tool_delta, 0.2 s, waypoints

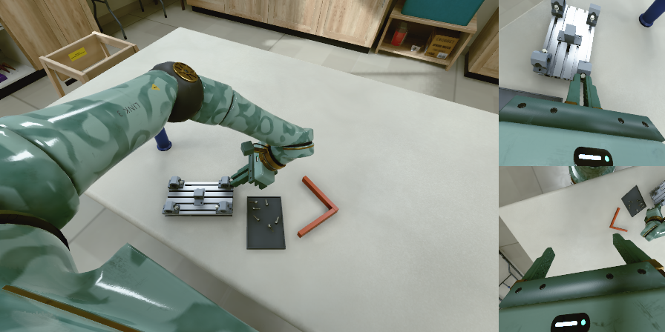R 310 137 95, 0 100 1, -87 0 50, 110. L -37 559 384, -69 72 0, 0 1 100, 8. Base. Camera 604, 0 79 61, 100 0 0

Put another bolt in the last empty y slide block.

R500500500 L499500501500500500492
